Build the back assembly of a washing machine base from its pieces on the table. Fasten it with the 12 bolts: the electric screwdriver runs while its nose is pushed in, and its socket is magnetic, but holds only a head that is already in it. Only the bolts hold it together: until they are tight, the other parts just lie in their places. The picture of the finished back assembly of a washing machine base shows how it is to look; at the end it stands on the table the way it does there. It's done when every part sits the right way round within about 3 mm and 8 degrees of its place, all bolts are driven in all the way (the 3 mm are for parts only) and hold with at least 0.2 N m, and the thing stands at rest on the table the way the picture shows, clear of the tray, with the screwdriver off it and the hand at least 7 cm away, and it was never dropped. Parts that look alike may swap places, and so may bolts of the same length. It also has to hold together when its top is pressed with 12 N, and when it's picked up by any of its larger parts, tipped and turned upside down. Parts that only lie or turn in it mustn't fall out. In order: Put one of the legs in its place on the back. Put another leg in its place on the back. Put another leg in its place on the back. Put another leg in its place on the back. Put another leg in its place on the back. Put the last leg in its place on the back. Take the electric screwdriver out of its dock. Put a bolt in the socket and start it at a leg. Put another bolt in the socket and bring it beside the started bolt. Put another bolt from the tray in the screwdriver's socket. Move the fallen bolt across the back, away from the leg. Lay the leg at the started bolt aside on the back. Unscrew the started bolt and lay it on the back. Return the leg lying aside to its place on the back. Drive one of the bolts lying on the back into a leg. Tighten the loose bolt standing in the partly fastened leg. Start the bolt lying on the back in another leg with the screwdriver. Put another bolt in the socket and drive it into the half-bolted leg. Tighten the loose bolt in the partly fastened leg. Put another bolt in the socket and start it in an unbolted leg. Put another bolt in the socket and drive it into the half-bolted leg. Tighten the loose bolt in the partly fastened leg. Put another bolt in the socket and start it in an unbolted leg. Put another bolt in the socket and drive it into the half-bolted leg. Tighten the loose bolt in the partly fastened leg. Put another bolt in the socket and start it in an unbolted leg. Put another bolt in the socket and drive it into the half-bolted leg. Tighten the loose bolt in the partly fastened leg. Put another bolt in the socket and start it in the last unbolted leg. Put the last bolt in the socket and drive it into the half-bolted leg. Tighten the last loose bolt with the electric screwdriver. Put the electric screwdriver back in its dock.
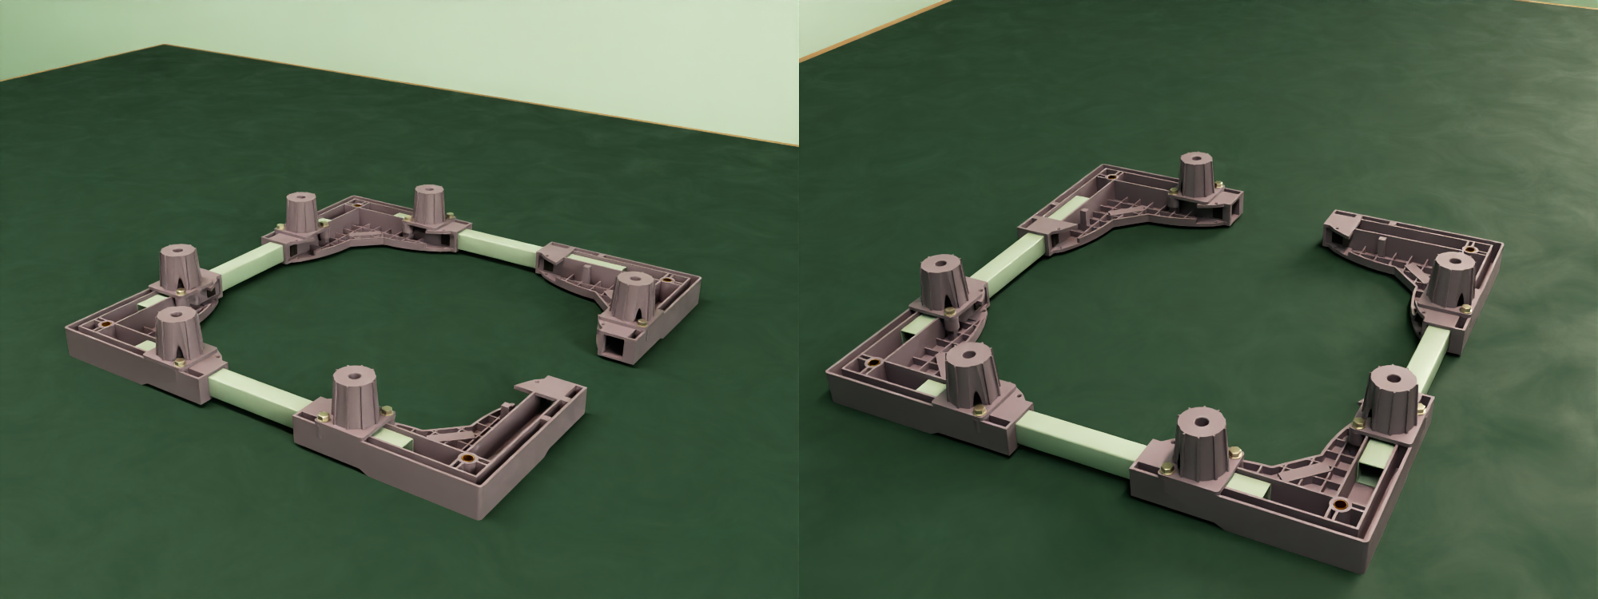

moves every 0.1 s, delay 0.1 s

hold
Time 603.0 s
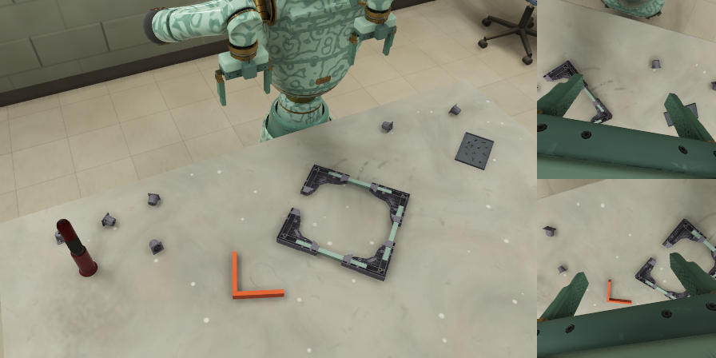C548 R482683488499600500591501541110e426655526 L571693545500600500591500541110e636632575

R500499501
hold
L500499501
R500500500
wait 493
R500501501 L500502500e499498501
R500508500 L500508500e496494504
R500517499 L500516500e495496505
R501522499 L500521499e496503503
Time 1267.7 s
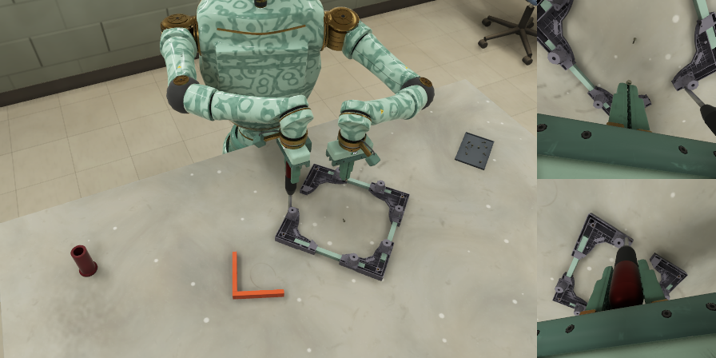C548 R512725458501600500465501594031e444678484 L548734465500600500405501468001e601698511

R500503501
R500498501
hold
hold
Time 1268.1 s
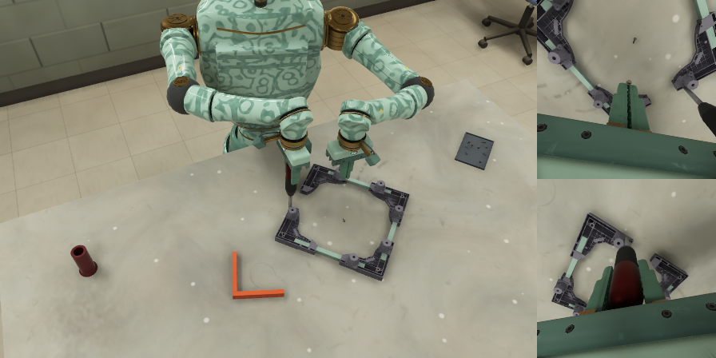C548 R512726458501600499465501594031e444678484 L548734465500600500405501468001e601698511

hold
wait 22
R500499500
hold
hold
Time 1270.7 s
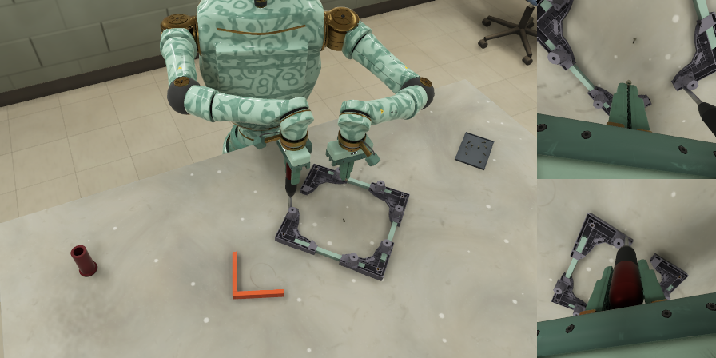C548 R512726458501600500465501594031e444678484 L548734465500600500405501468001e601698511

R500500501
R500499502
R499499501500500500500
hold
R499499500
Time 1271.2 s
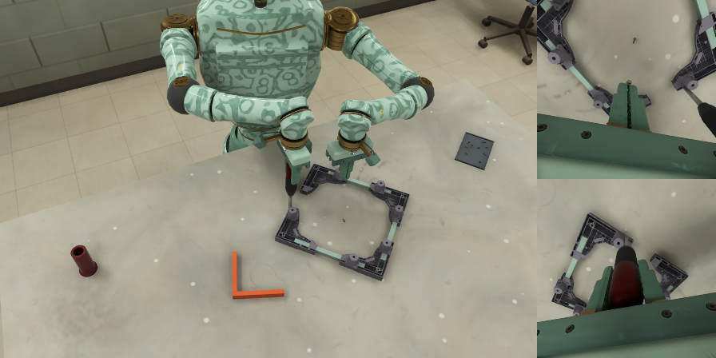C548 R512726458501600499465501594031e444678484 L548734465500600500405501468001e601698511

R500499500
hold
R500500501
hold
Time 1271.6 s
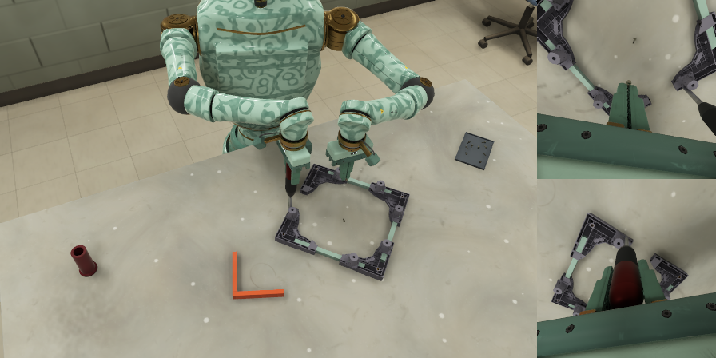C548 R512726458501600500465500594031e444678484 L548734465500600500405501468001e601698511

R500499501
hold
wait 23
R499501501
R499502501
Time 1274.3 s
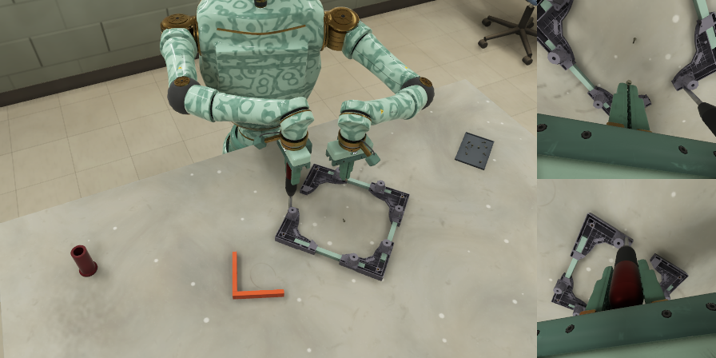C548 R512726458501600500465501594031e444678484 L548734465500600500405501468001e601698511

R500503500
R500503500
hold
hold
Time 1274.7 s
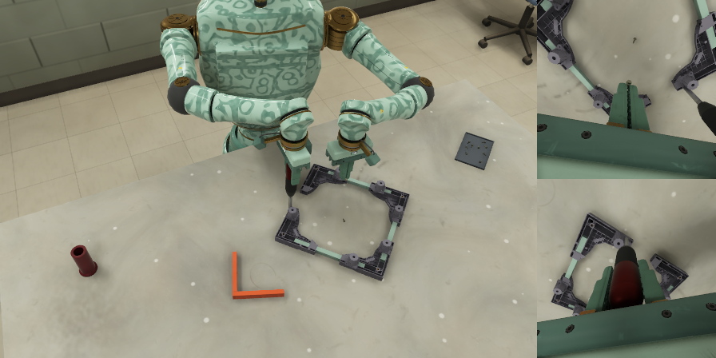C548 R512727458501600500465501594031e444679484 L548734465500600500405501468001e601698511

hold
hold
hold
hold
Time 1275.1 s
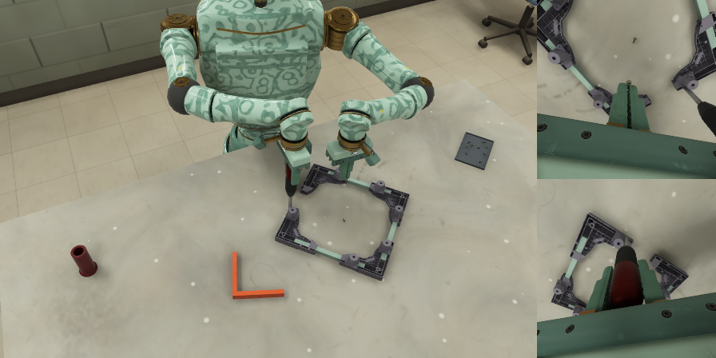C548 R512727458501600500465501594031e444679484 L548734465500600500405501468001e601698511

hold
hold
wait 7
R499501500
R499499500
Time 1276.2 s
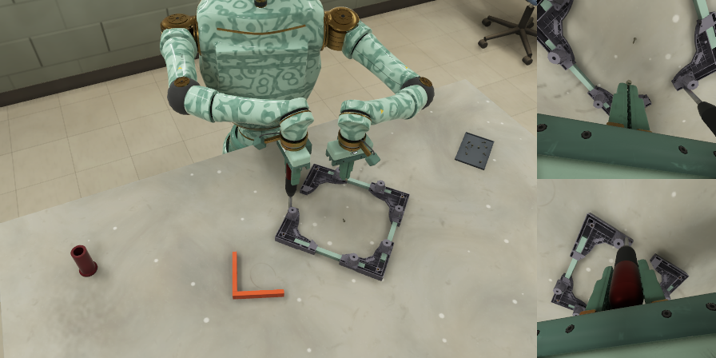C548 R512727458501600500465501594031e444679484 L548734465500600500405501468001e601698511

R500498500
hold
hold
hold
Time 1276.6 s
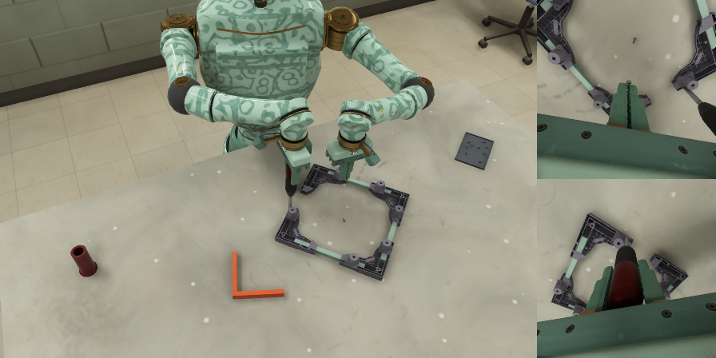C548 R512726458501600500465500594031e445678484 L548734465500600500405501468001e601698511

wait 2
R499501501
R500502501
R500503501
R500504500
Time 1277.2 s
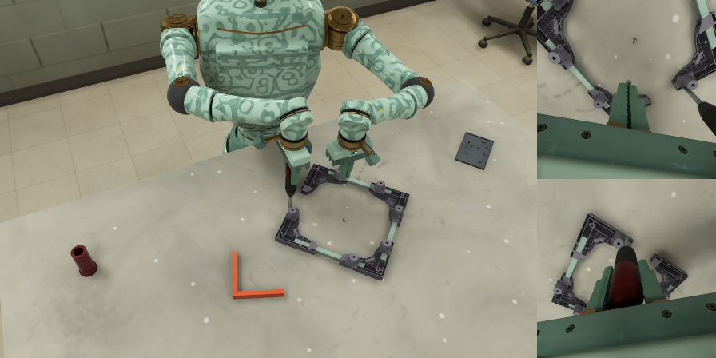C548 R512727458501600500465501594031e444678484 L548734465500600500405501468001e601698511

hold
hold
R500502501
hold
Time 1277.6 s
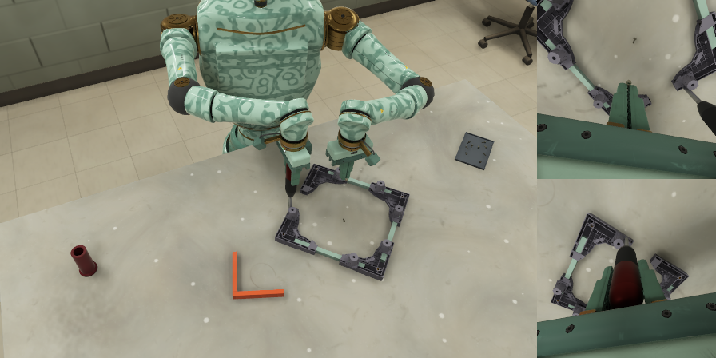C548 R512727458501600500465501594031e444679484 L548734465500600500405501468001e601698511

hold
hold
hold
hold
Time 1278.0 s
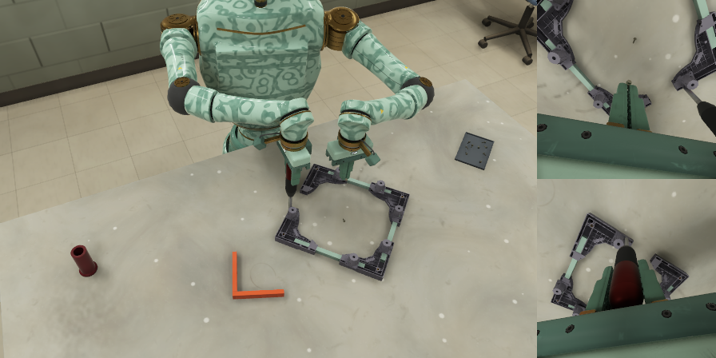C548 R512727458501600500465501594031e444679484 L548734465500600500405501468001e601698511

R500500500
R500499500
R500499500
hold
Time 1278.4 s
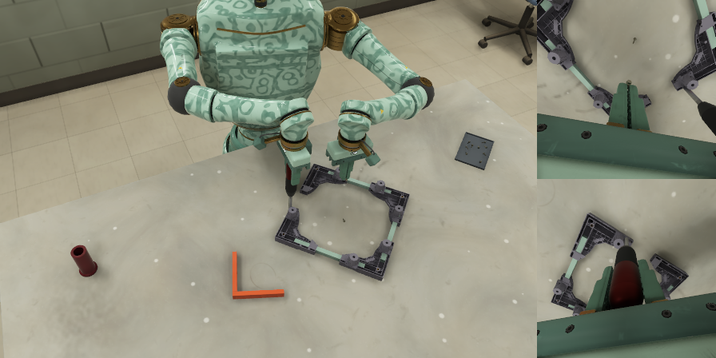C548 R512727458501600500465500594031e445679484 L548734465500600500405501468001e601698511

hold
hold
hold
hold
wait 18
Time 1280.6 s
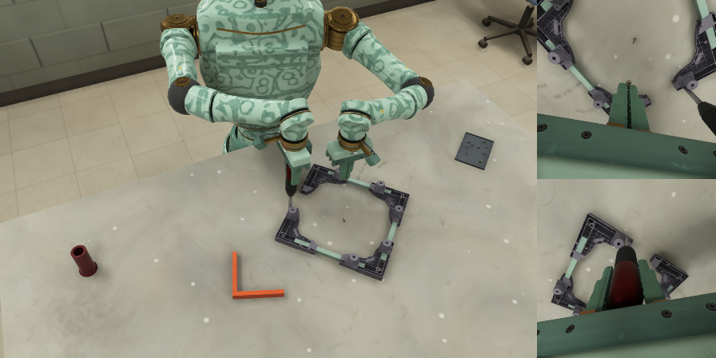C548 R512727458501600500465500594031e445679484 L548734465500600500405501468001e601698511

hold
hold
hold
hold
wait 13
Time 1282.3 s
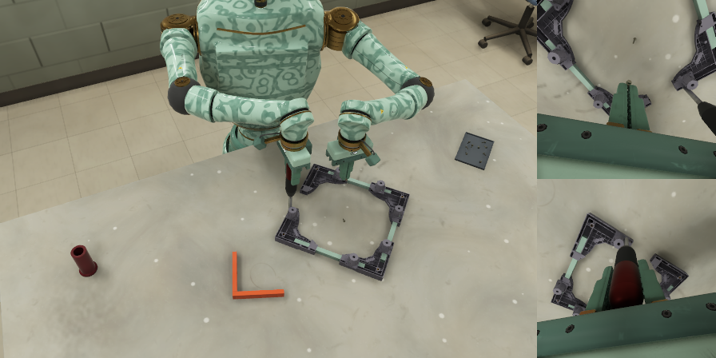C548 R512727458501600500465500594031e445679484 L548734465500600500405501468001e601698511

hold
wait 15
R499500501
R499500503498500500500
R497500507495500498500
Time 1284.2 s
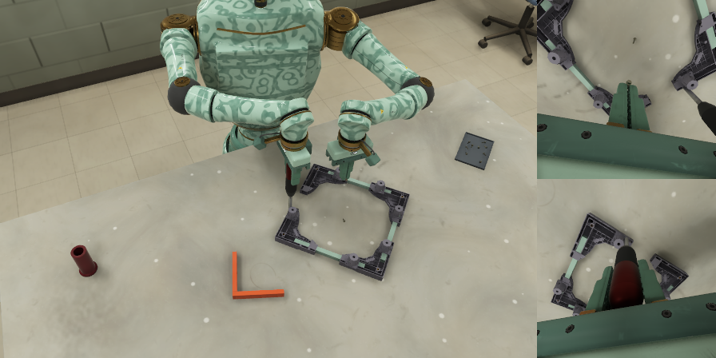C548 R512727458501600500465501594031e444679484 L548734465500600500405501468001e601698511

R495500511492500497500
R494501514489500496500
R494502516488500496500
R493502516488500496500
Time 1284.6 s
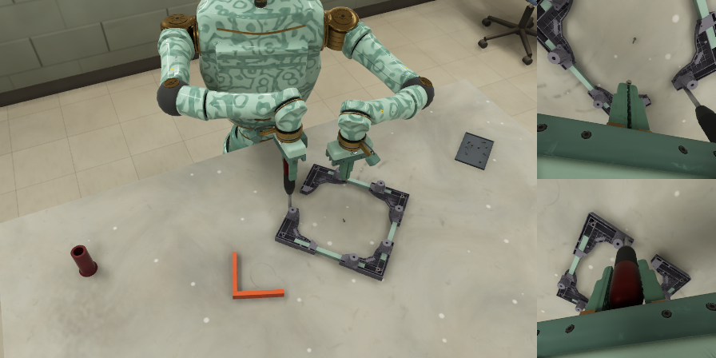C548 R511727462506599487465514593031e437679483 L548734465500600500405501468001e601698511

R493503516488500496500 L499499500500497500500
R494503517488500496500 L497498500500492501500
R495503516490500497500 L494496500500484503500
R496501512493500498500 L490494499500474506500
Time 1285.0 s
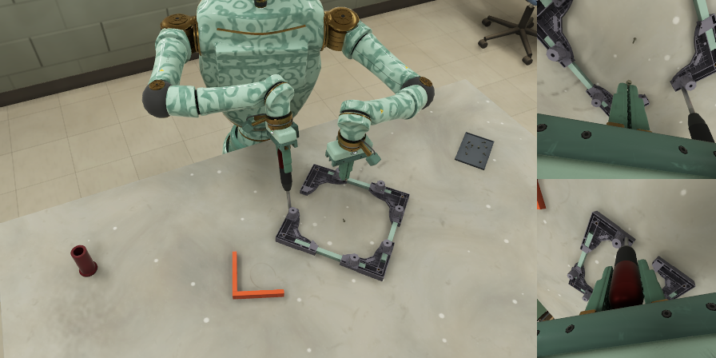C548 R508729469514594467467535588031e428680483 L548734465500600501407500462001e601698511

R497500508496500499500 L487493498500465508500
R498499504498500499500 L485491498501459509500
R499498503 L484490497503456509500
R500496502499500500500 L483491497505456510500e500495499
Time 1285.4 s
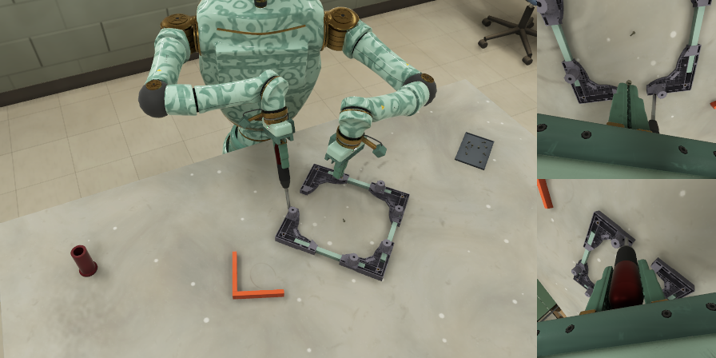C548 R507729472516590460468543585031e426680483 L542731463489599498438492422001e602694511

R500494501 L483491497506456511500
R500492501500500500500 L484491497507456511500
R500488499502500500500 L484490497509456511500
R501482497504500501500 L483490497510457512500
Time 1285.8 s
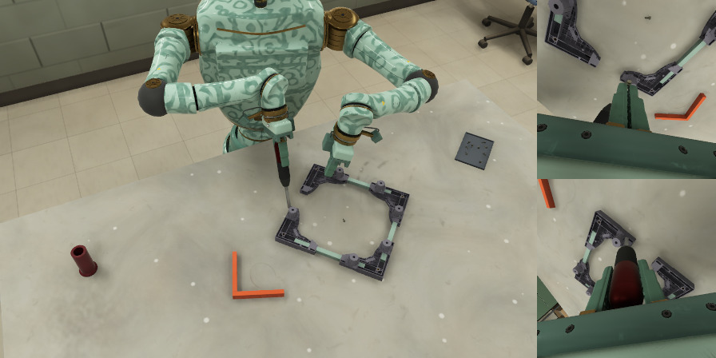C548 R507728473516590460468543585031e426678483 L535727461476597495502496400001e602691510

R501482497504500502500 L484490496511458512500
R500485498502500501500 L484491496513458513500
R496487497501500499500 L484492497515458513500
R489484493503500497500 L484496497516459513500
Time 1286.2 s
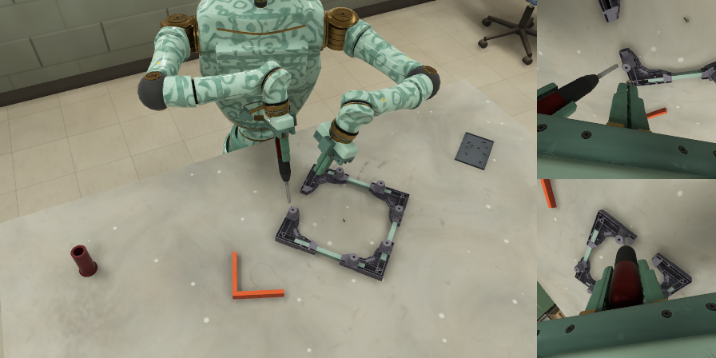C548 R507721471514593465467538587031e427674483 L528723459463593492561518423001e602688510

R482480489506500495500 L484501497517460513500
R475478484508501494500 L484507497519460514500
R471477481510501493500 L483511498520461514500
R469477478512501492500 L483513498521461514500
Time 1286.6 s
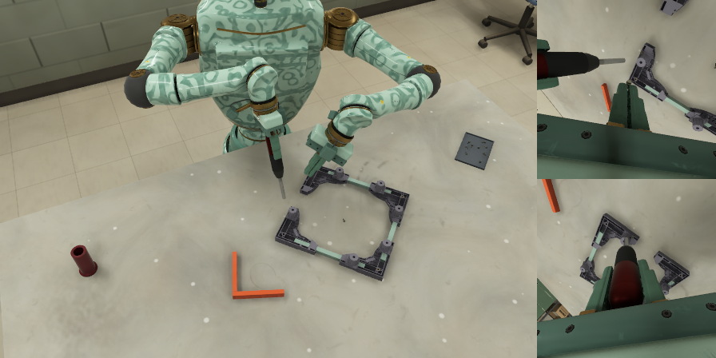C548 R500714466520594473470532590031e417673484 L522724457451586489586546480001e602688511

R467479477512501492500 L483513498522462515500
R467482476512501492500 L484513497523464515500
R468484477512501493500 L484513497525465515500
R469485478512500493500 L484512497526465516500
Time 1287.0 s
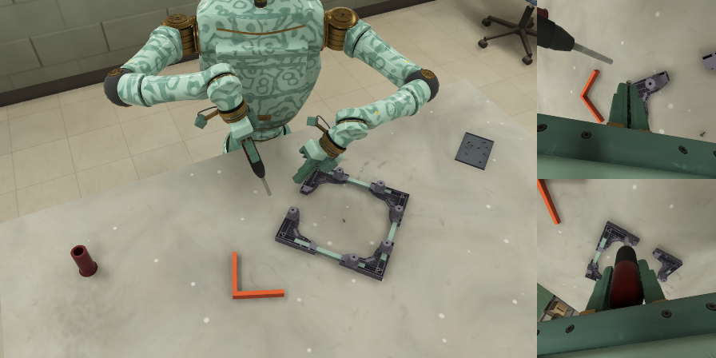C548 R485705456532594491474518595030e404675487 L515730456440579486567559545001e602692511

R472488481511500494500 L484513498527466516500
R480496486509501495500 L484512497528468516500
R489502491506501497500 L483513496528470516500
R497507496 L483513496527472515500
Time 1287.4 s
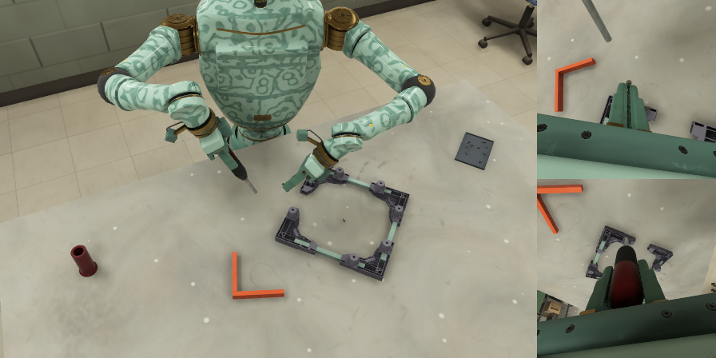C548 R474701448541591508475503597031e401675489 L507736455430570483519540590001e601697511

R502508500501500500500 L483513497524476513500
R503506502 L480513497518482510500
R502503502 L479511496511489506500
L479509495505495503500
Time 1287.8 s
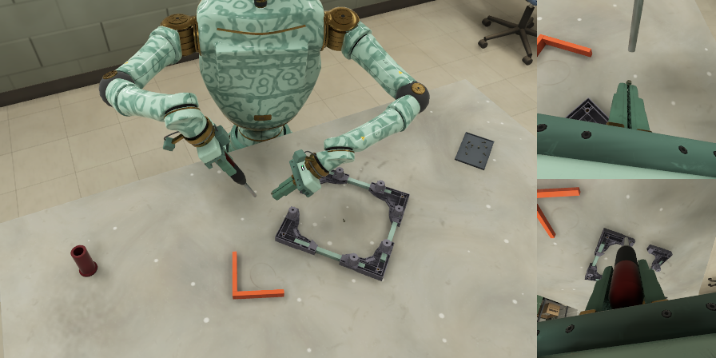C548 R474704447541591510475500597031e401677488 L499742453424562481480505598001e597701509

L482507496
L487505498
L493503500
R500498501500500499500
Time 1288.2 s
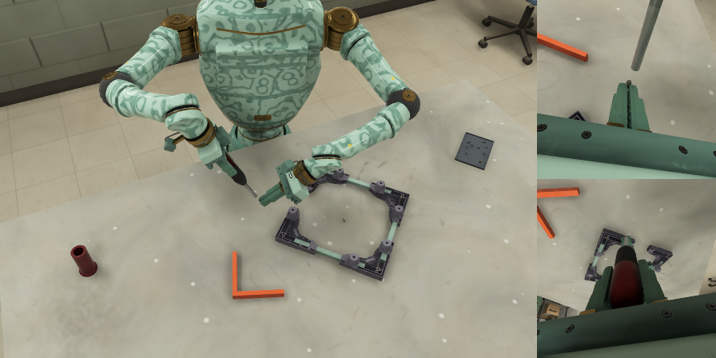C548 R474705447541591510476500597031e401678488 L491746451423561480475500597001e591704505

hold
L500499500
hold
hold
hold
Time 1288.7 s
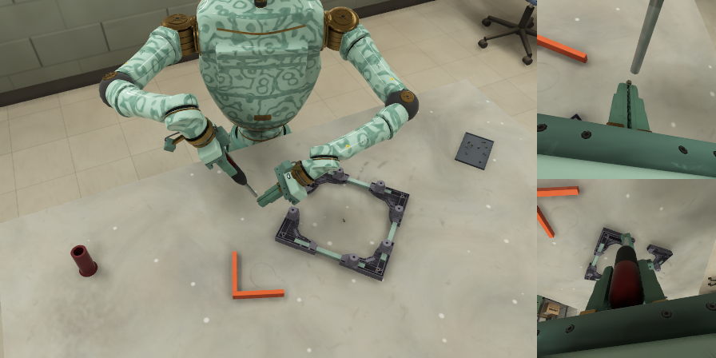C548 R474705447542590510476500597031e401678488 L491746451423561480475500597001e590704505

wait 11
R500499500
R500501500
R500503500
R500504501
R500504501
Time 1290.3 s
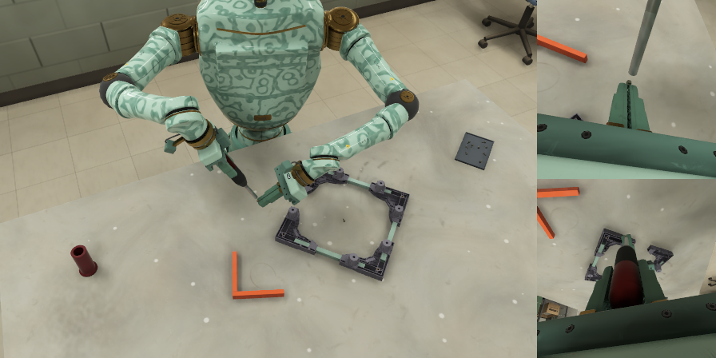C548 R474706446542590510476500597031e401678488 L491746451423561480475500597001e590704505

R501503501
R501503501 L500498501
R501502501
R501501501
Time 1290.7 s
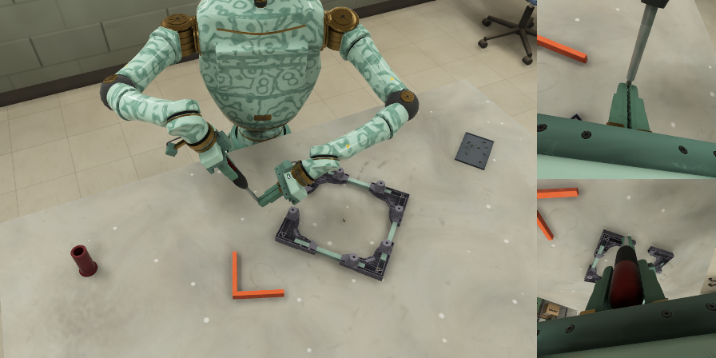C548 R474708446542590510475500597031e401680488 L491746451423561480475500597001e590704505

R501500501 L500500501
R501500501
R501499500
R501499500
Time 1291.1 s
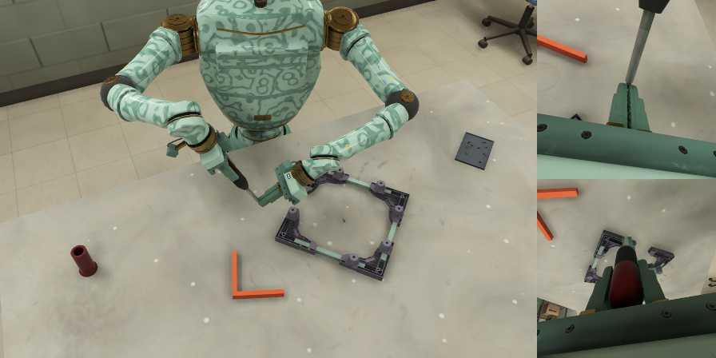C548 R475709446542590510475500597031e401680488 L491746451423561480475500597001e590704505

R501499501
R501499503500501500500
R500499503502504500500
R500499502504509501500
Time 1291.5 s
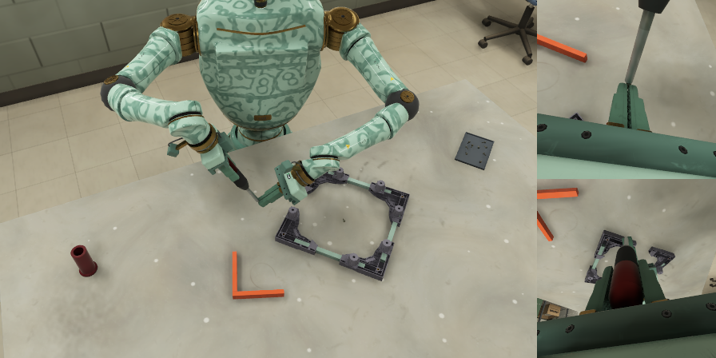C548 R475709447541590510477500597031e401680488 L491746451423561480475500597001e590704505

R500499500507517501500
R499499499510523502500
R500499499512526503500
R501499500512527503500
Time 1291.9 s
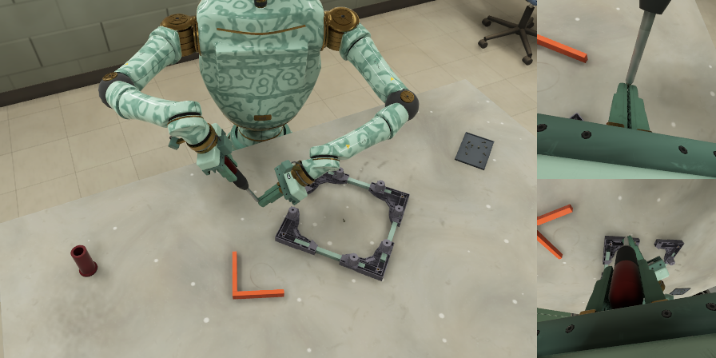C548 R475709446542590510505487599031e401678489 L491746451423561480475500597001e590704505

R501499501511527503500
R500499501511527502500
R500499501511526502500
R500499501512526503500
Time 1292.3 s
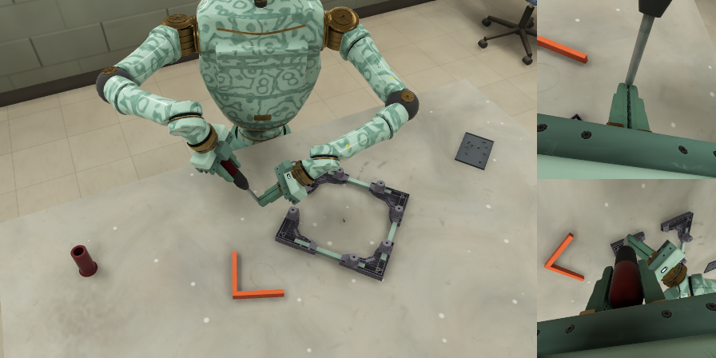C548 R475709446541591510544471585031e400675489 L491746451423561480475500597001e590704505

R500498500512527503500
R500499500512527503500
R500499500511527503500
R500499500511527503500
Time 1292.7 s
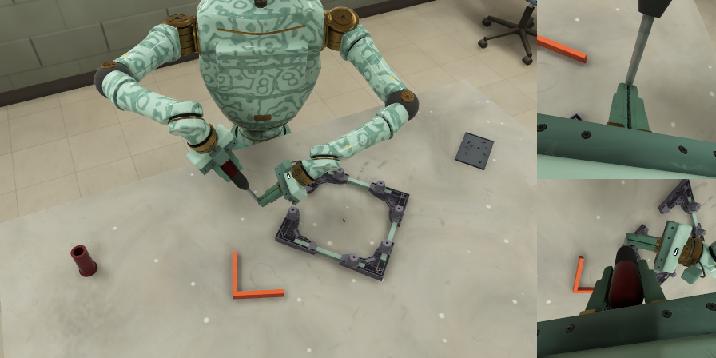C548 R475710446541591510575461554031e400671490 L491746451423561480475500597001e590704505

R500498500511527503500
R500498501511527503500
R500499501510525502500
R500499500509522502500
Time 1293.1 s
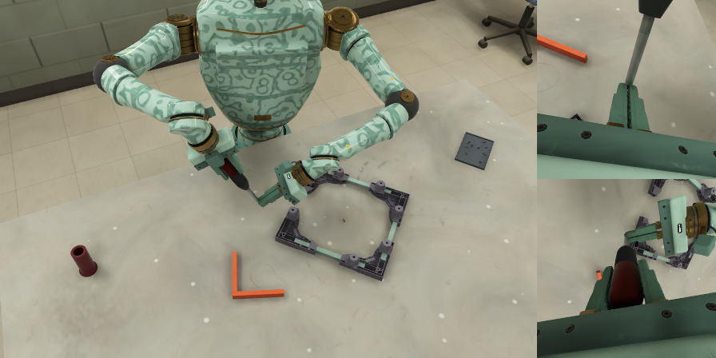C548 R475710446540591510590459512031e400667490 L491746451423561480475500597001e590704505

R500499500507517502500
R500499500504511501500
hold
R500499501
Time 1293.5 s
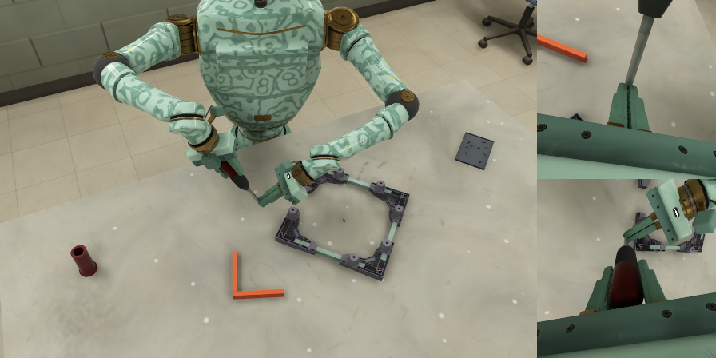C548 R475710446540591510591461488031e400665491 L491746451423561480475500597001e590704505

hold
hold
hold
R500499500
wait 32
L500499501500500500540
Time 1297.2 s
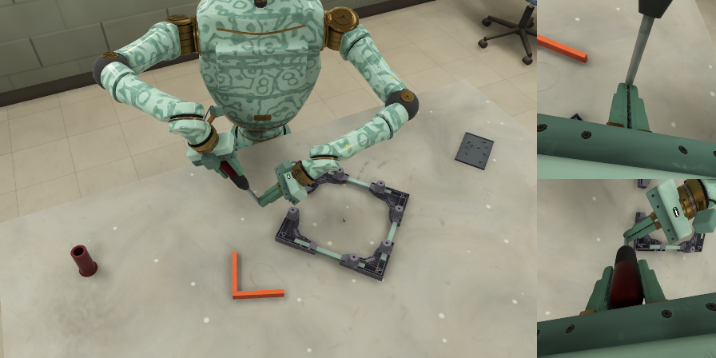C548 R475710446540591510591461488031e400665491 L491746451423561480475500597001e590704505

L500499501500500500540
L500500501500500500529
hold
hold
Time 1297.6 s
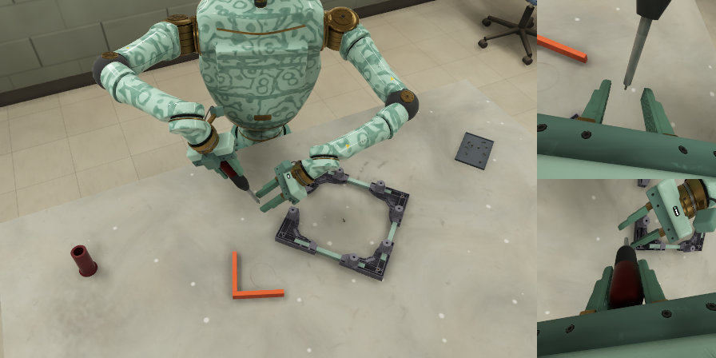C548 R475710446540591509591461488031e400665491 L491746451423561480475500597045e590704505

hold
L501499501
R499495501 L503497501
R498492500 L507494502
R499489500498496500500 L513490505499501499500
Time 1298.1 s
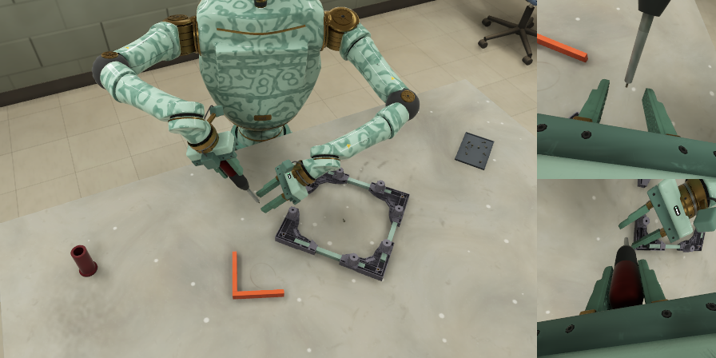C548 R475709446540591509591461488031e400665491 L492745451423561480475500597046e591704505

R503488500496490501500 L518487507497503497500
R511490501492481503500 L524488507494507493500
R519494502488472504500 L528490508490512488500
R527499503485464504500e529499491 L530492508486517484500
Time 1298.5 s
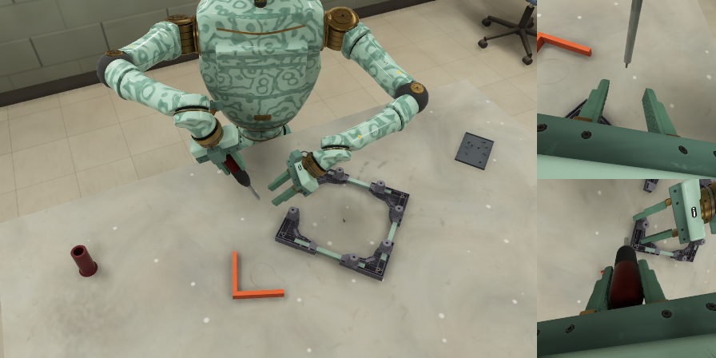C548 R478705446535593509593464512031e403663490 L501741454427565481483509598046e597700508

R533502504485459504500 L532494507484522480500
R534502505485458505500 L534496508484526478500
R533504504487457506500 L533499508485527478500
R534504504488456506500 L533498508486529478500
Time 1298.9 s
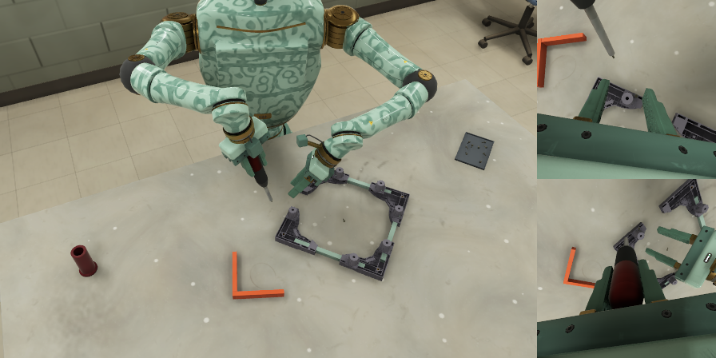C548 R492706447523597506568480570031e418664486 L515739457443581486522531592046e601692511

R535506504489456506500 L532496509488530478500
R533506504491457507500 L532496509491531479500
R531507504493457507500 L533496508493532479500
R528509503494461506500 L534495508494532480500
